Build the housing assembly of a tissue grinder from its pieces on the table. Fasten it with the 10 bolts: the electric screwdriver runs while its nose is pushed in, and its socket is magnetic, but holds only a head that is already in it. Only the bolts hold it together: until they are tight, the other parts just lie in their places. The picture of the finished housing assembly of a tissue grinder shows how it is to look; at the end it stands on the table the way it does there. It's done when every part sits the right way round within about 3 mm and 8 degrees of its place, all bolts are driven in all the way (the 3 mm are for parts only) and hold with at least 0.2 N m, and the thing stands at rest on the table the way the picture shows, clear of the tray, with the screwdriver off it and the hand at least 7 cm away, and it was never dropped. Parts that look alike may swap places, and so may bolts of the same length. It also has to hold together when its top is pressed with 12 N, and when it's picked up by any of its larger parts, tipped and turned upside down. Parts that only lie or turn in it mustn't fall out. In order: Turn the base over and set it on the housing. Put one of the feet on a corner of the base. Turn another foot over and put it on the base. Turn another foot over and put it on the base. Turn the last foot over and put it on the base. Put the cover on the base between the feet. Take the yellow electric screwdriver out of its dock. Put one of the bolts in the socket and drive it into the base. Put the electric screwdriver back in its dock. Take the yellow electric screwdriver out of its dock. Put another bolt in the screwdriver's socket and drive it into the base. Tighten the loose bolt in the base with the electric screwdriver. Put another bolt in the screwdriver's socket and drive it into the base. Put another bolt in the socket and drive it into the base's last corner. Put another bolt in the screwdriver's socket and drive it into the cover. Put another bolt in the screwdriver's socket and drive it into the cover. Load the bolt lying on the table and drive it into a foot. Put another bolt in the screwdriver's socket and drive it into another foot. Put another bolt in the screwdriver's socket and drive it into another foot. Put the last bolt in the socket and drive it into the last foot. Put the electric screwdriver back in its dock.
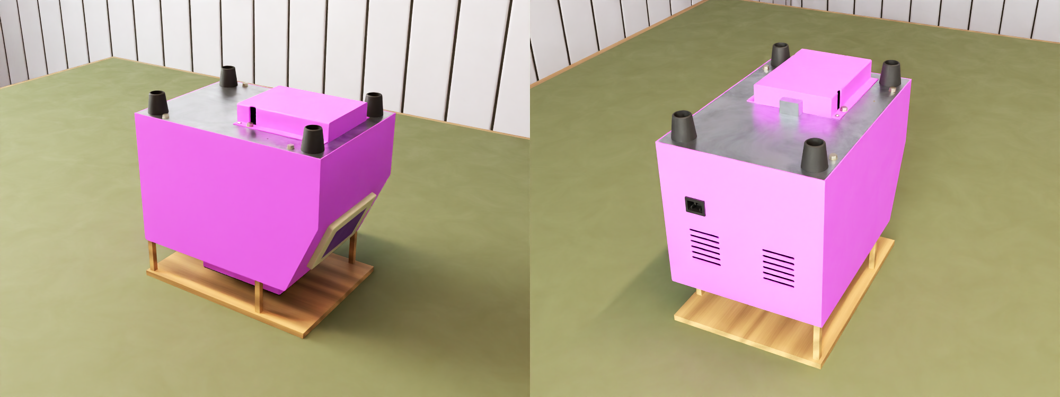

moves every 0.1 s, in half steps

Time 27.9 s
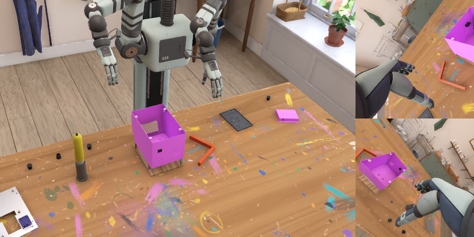C539 R448724580500600501546500411081t513490603i518589604m503589605r489590602e465668659 L548740589500600500455500589081t513510603i518411604m503411605r489410602e554680679

R500498504 L500498504
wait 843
Rr500497501
Ri501500500m501500500r500480499
Ri502500500r501451484
Rm502500500r502450462
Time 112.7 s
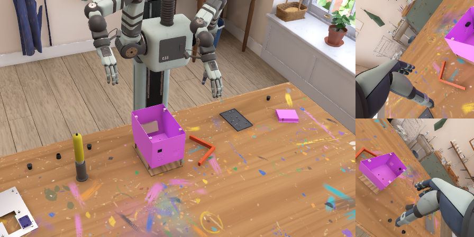C539 R448724580500600501546500411081t513490603i519589604m504589605r489564600e465668659 L548740589500600500455500589081t513510603i518411604m503411605r489410602e554680679

Rr502469458
hold
Rr500500488
Rr500501495
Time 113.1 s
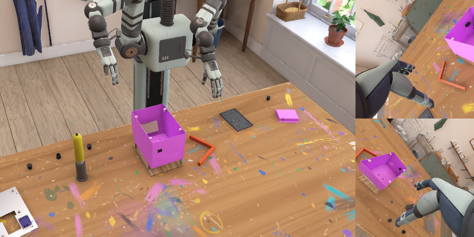C539 R448724580500600501546500411081t513489603i520589604m505589605r491533558e465668659 L548740589500600500455500589081t513510603i518411604m503411605r489410602e554680679

hold
hold
hold
hold
B499498501
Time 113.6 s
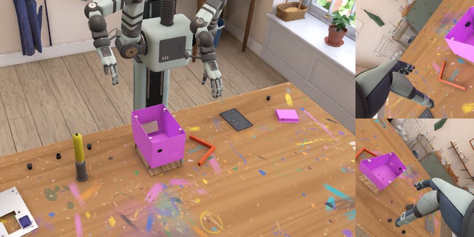C539 R448724580500600501546500411081t513489603i520589604m505589605r491534556e465668659 L548740589500600500455500589081t513510603i518411604m503411605r489410602e554680679

B498494503
B496489506
B494485509
B492480511
